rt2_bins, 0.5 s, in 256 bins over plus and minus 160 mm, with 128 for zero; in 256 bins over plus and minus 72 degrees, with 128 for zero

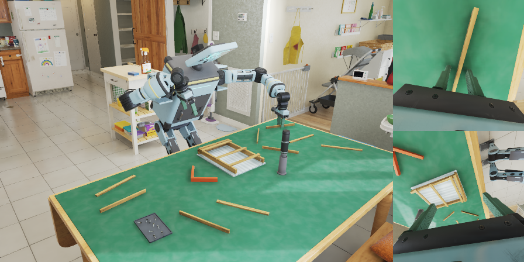R 441 -304 283, 6 34 -94, -98 18 0, 110. L 484 485 16, 0 0 -100, -92 38 0, 36. Base. Camera 1703 -1288 804, -72 59 -37, 63 77 0

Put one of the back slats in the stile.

0 128 128 128 128 128 128 0 128 128 127 128 128 128 255 128 128 128
